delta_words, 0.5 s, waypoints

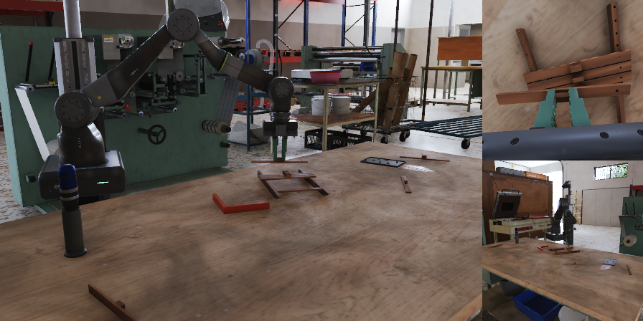R 122 329 1452, -1 100 0, 100 1 1, 17. Base. Camera 420, 0 23 97, 100 1 0

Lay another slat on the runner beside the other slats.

R right 18 down 26 away 56 ccw 9 close 17
